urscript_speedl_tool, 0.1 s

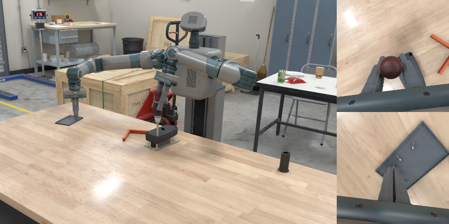R -528 708 2035, -1 100 3, -96 0 -26, 2. L -36 505 1617, -28 94 -20, -57 0 82, 33. Camera 730, 1 31 95, 100 -3 0

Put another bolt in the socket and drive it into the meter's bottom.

speedl(in_tool([0.059, -0.043, -0.201, 0.13, 0.04, -0.22]), a=5) # right
rq_move(255) # right
speedl(in_tool([-0.011, 0.005, 0.016, 0.00, 0.00, 0.00]), a=5) # left
rq_move(224) # left
